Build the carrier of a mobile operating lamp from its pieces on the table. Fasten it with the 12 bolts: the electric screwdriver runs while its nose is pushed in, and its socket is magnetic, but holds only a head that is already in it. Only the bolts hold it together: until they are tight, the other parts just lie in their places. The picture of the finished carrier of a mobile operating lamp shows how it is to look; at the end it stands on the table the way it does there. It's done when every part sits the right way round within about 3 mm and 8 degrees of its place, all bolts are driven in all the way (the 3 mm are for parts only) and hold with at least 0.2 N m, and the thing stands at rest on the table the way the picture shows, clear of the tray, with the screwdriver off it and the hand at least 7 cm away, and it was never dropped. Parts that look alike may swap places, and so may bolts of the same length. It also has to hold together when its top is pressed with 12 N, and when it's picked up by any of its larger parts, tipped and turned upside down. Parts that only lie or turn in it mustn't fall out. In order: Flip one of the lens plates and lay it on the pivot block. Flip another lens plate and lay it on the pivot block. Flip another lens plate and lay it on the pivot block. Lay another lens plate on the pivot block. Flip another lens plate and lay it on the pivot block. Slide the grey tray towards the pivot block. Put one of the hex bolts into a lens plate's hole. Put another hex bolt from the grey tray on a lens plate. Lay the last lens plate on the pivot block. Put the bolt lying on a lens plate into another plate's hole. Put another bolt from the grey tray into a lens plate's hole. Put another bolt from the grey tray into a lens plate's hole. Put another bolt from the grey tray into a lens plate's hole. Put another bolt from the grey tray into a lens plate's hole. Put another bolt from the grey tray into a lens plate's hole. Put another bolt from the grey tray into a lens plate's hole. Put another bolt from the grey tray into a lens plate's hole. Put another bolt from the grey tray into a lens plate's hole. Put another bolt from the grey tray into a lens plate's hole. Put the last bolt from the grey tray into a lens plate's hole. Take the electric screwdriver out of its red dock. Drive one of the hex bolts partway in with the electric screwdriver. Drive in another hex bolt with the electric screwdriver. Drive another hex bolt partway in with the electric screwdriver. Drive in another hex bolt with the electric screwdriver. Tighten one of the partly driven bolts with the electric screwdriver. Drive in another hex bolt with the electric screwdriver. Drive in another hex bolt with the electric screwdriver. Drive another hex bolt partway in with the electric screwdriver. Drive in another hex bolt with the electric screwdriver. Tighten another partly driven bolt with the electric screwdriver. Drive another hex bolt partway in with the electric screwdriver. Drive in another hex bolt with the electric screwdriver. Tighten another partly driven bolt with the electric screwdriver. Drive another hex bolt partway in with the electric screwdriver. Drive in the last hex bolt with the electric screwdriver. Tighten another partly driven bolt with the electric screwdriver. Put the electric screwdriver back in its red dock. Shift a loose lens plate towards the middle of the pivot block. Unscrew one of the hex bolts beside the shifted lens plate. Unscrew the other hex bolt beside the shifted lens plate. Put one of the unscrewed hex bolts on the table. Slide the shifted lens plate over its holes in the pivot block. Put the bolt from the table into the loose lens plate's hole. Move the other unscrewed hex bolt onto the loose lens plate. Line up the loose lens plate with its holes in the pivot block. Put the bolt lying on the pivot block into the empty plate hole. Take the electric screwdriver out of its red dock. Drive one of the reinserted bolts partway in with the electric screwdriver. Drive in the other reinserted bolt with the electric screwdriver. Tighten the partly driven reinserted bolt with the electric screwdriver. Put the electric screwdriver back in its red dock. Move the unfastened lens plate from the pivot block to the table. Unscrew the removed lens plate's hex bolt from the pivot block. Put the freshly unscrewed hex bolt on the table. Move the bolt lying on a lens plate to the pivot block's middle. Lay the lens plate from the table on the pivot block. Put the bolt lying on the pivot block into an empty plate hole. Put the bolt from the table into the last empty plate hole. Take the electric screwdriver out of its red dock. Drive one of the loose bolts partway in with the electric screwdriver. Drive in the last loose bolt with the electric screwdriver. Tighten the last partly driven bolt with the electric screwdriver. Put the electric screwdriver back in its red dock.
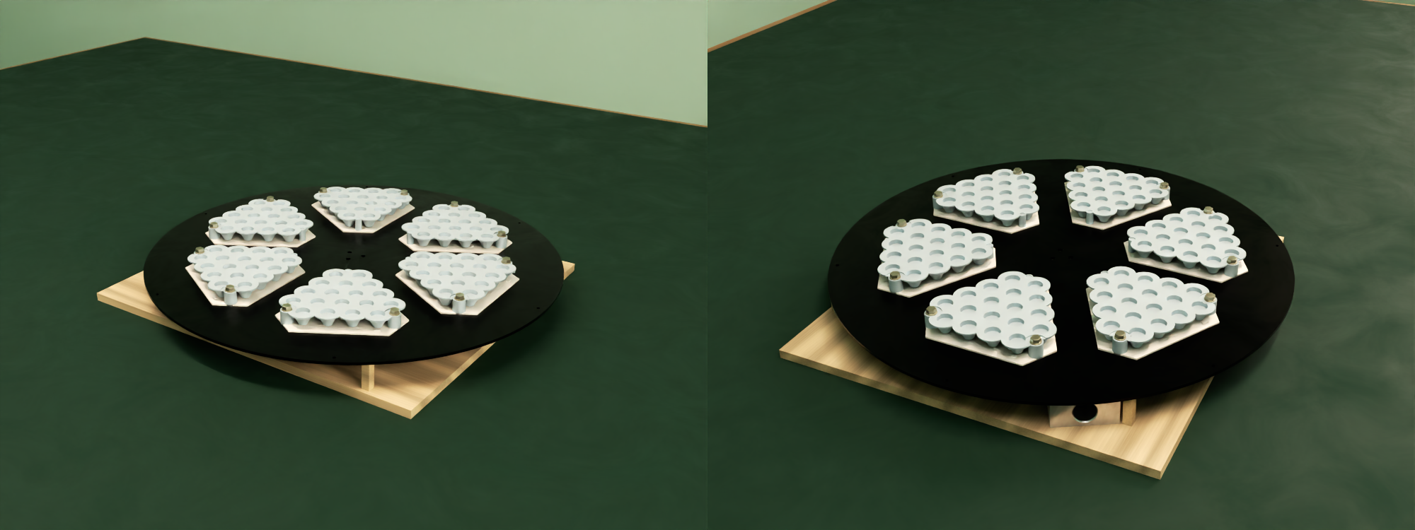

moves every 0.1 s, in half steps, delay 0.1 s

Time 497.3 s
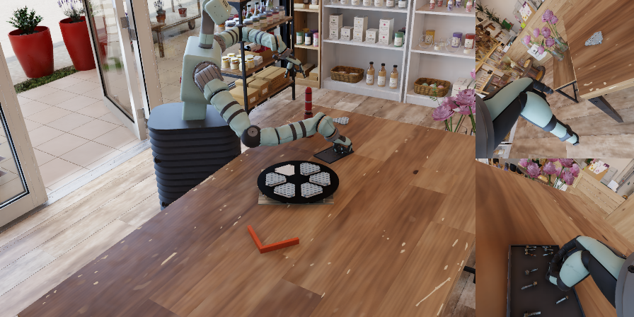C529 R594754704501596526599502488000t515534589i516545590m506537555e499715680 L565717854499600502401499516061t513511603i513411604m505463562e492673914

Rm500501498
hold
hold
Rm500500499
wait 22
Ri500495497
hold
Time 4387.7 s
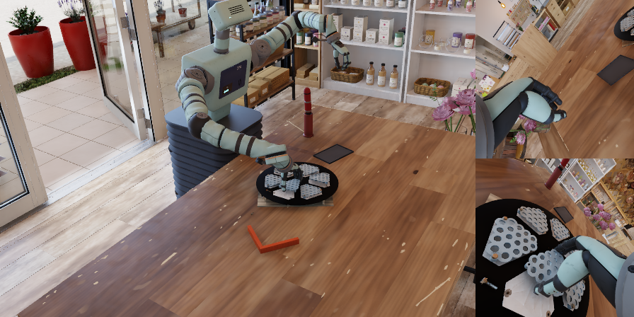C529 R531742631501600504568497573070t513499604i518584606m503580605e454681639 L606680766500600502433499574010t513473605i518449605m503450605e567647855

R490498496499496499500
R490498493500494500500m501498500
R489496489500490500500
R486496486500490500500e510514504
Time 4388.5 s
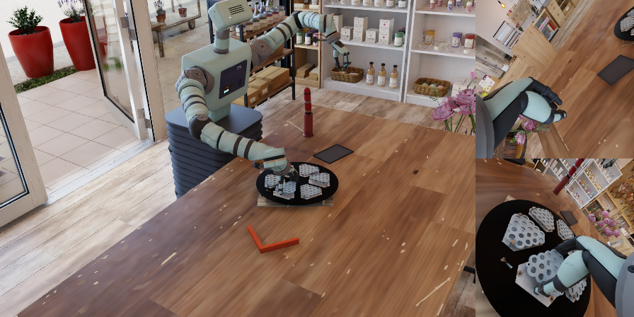C529 R527742626502600504559496581070t513499604i518584606m504580605e455684640 L606680766500600502433499574010t513473605i518449605m503450605e567647855

R493498496t499503501
hold
Rm500499500
Rt500503500
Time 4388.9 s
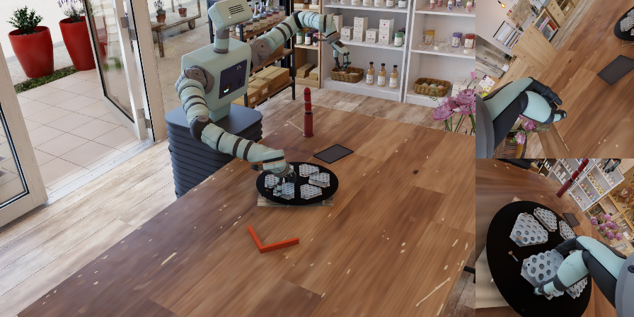C529 R526743624501600504557496582070t513499605i518584606m504580605e456684640 L606680766500600502433499574010t513473605i518449605m503450605e567647855

hold
hold
hold
hold
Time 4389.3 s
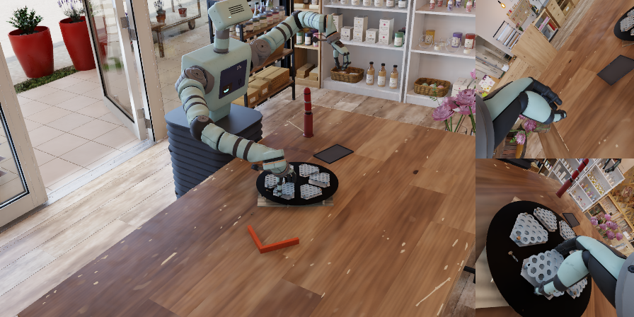C529 R526743624501600504557496582070t513499604i518584606m504580605e456684640 L606680766500600502433499574010t513473605i518449605m503450605e567647855

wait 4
Rt501503500
hold
Rt501503501
hold
hold
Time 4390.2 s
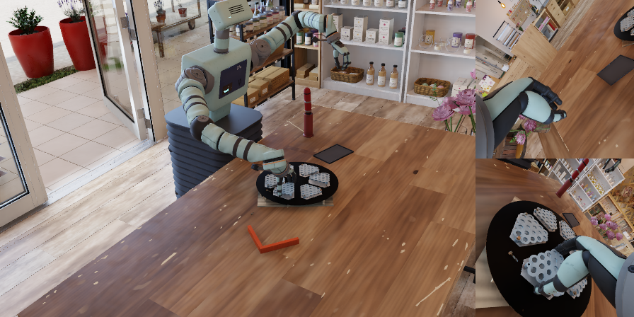C529 R526743624501600504557496582070t513499604i518584606m504580605e456684640 L606680766500600502433499574010t513473605i518449605m503450605e567647855

hold
hold
Rt499503500
hold
hold
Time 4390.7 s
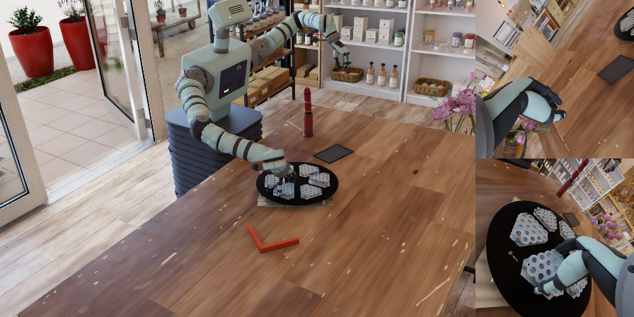C529 R526743624501600504557496582070t513500605i518584606m504580605e456684640 L606680766500600502433499574010t513473605i518449605m503450605e567647855

hold
Rt500503500
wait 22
R497498503
R497500503m499498500
R496500501
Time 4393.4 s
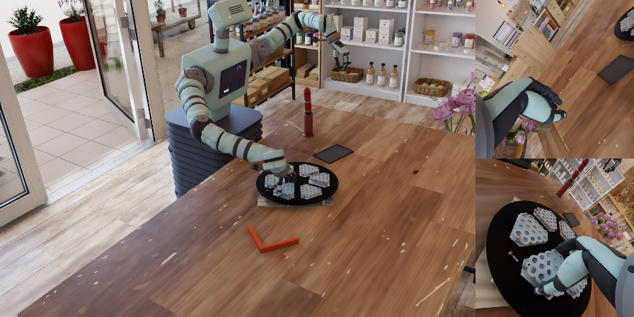C529 R526743625501600504557496582070t513500604i518584606m504580605e456685640 L606680766500600502433499574010t513473605i518449605m503450605e567647855

R496500501
R497500500
R499502501
R497502503m501499500
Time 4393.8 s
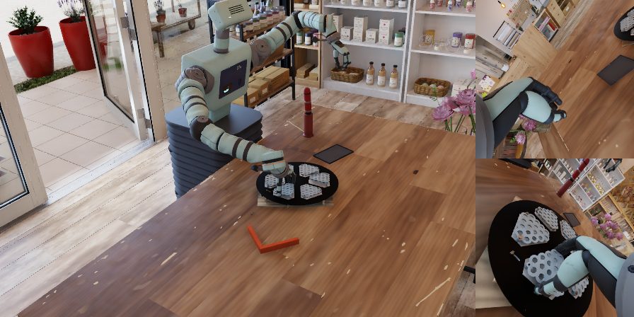C529 R525744624501600504557496582070t513500604i518584606m503580605e456685640 L605680766500600502433499574010t513473605i518449605m503450605e567647855

R497502503
R499500501
R499496501
hold
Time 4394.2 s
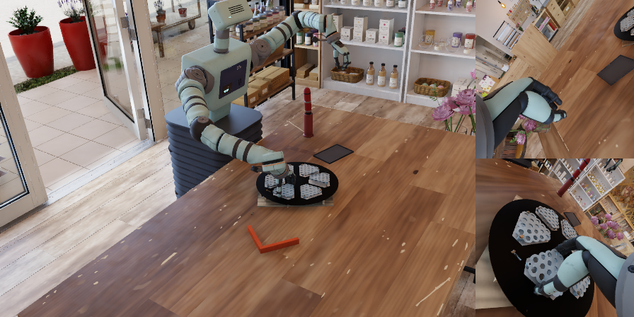C529 R525744625501600504557496582070t513500604i518584605m503580605e456685640 L605680766500600502433499574010t513473605i518449605m503450605e567647855

hold
hold
hold
hold
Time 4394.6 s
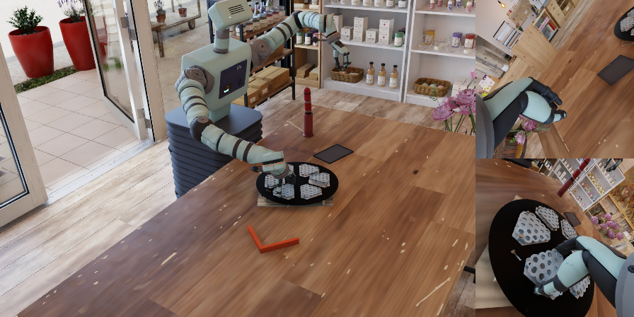C529 R525744625501600504557496582070t513500604i518584605m504580605e456685640 L606680766500600502433499574010t513473605i518449605m503450605e567647855

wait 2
Rt500502500i500499500
Rt500501500i500499500m500499500
Rt500499500i500501500m500501500
Rt500498500i500502500m500502500
Rt500497500i500503500m500503500
